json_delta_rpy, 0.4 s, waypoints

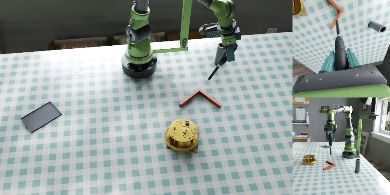R 243 338 1026, 3 26 -97, -99 12 1, 39. Camera 1229 -98 1974, -64 7 -76, 11 99 0

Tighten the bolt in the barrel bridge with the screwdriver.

{"arm": {"position": {"x": 83.6, "y": -46.6, "z": -8.8}, "rotation": {"roll": 2.5, "pitch": -5.3, "yaw": -24.7}, "grip": 0.31}}
